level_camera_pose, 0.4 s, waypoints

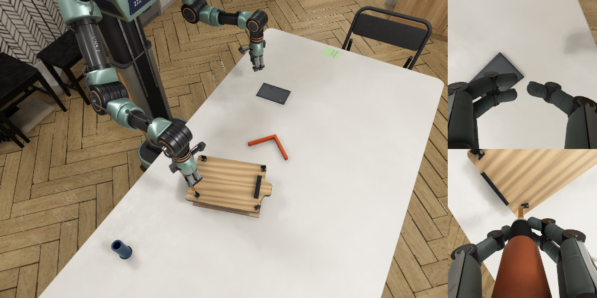R -160 858 465, 1 100 4, 69 2 -72, 18, tips 0 -22 145, 12 14 146, -12 13 146. L 100 953 1104, 0 100 1, -31 -1 95, 11, tips 0 14 130, 12 -14 131, -12 -14 131. Base. Camera 1088, -4 83 56, 100 5 0
R460714366501600504569502428018t500500500i500500500m500500500 L525738526500600501469499595011t500500500i500500500m500500500 B500500500

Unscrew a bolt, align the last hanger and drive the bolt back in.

R461714365501600504600499504004t500531485i500475487m500474487 Lm500501500
